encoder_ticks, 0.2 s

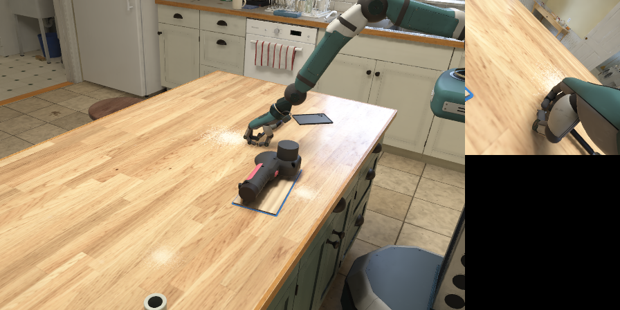R joints -20 70 82 -9 7, 656 233 -5, -3 6 -100, 97 25 -2, 1, tips 18 35 106, 18 59 107, 6 44 74. Torso joints 698. Base. Camera 78 1395 653, 45 -76 -47, -85 -53 4
1825,2847,2986,1948,2126,1,18,35,106,18,59,107,6,44,74,698,0,0,2048

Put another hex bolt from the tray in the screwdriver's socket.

1824,2851,2983,1951,2125,0,18,38,106,18,56,108,6,44,74,698,0,0,2048
